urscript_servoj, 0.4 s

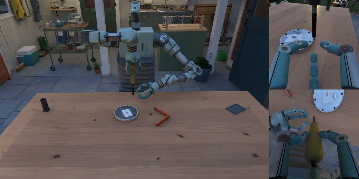R joints 109 17 -90 100 -107 114 -30, 436 -25 1026, -4 0 -100, -25 -97 2, 22, tips 0 -20 145, 17 9 145, -16 9 146. L joints 31 47 -57 123 -115 28 -89, 421 19 846, 32 -91 -28, -77 -42 49, 33, tips 0 25 147, 21 -12 146, -21 -12 147. Torso joints 301. Base. Camera 1532 -4 1545, -86 -1 -51, 0 100 -1
servoj([1.9009, 0.3030, -1.5713, 1.7382, -1.8598, 1.9898, -0.5258]) # right
rq_move(215) # right
set_thumb([0.000, -0.020, 0.145]) # right
set_index([0.017, 0.009, 0.145]) # right
set_middle([-0.016, 0.009, 0.146]) # right
servoj([0.5411, 0.8182, -1.0021, 2.1386, -2.0082, 0.4832, -1.5501]) # left
rq_move(196) # left
set_thumb([0.000, 0.025, 0.147]) # left
set_index([0.021, -0.012, 0.146]) # left
set_middle([-0.021, -0.012, 0.147]) # left
set_torso([0.301])
set_base([0.000, 0.000, 0.0000])

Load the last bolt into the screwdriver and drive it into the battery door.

servoj([1.8779, 0.3682, -1.6664, 1.5750, -1.8899, 1.9502, -0.7529]) # right
rq_move(241) # right
set_thumb([0.003, 0.010, 0.127]) # right
set_index([-0.016, -0.013, 0.118]) # right
set_middle([0.012, -0.008, 0.126]) # right
servoj([0.6359, 0.7392, -1.0464, 1.9871, -1.5881, 0.3231, -2.1542]) # left
rq_move(173) # left
set_thumb([0.000, 0.032, 0.147]) # left
set_index([0.028, -0.016, 0.146]) # left
set_middle([-0.027, -0.016, 0.147]) # left
set_base([0.000, 0.000, -0.0003])
